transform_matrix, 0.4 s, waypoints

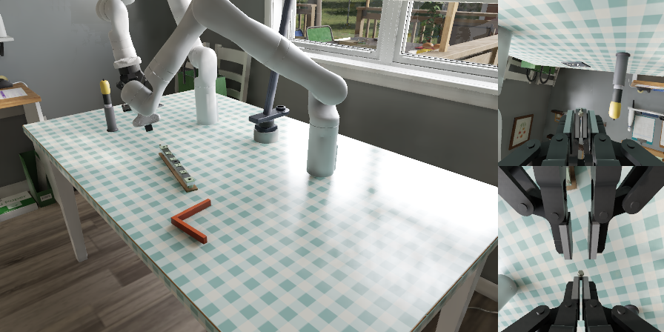R 396 -276 951, -17 -1 -98, 92 -37 -16, 2. L 416 -218 939, -38 -86 -34, 92 -35 -16, 15. Camera 980 1032 1339, -59 -68 -44, -76 65 -1
right matrix: 0.360 0.917 -0.173 0.396 0.930 -0.367 -0.011 -0.276 -0.074 -0.157 -0.985 0.951; gripper: 0.002
left matrix: -0.017 0.923 -0.385 0.416 0.374 -0.351 -0.858 -0.218 -0.927 -0.159 -0.339 0.939; gripper: 0.015

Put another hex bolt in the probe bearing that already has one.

right matrix: 0.348 0.921 -0.173 0.398 0.935 -0.354 -0.007 -0.273 -0.068 -0.160 -0.985 0.951; gripper: 0.000
left matrix: -0.016 0.923 -0.384 0.416 0.374 -0.351 -0.858 -0.218 -0.927 -0.158 -0.340 0.939
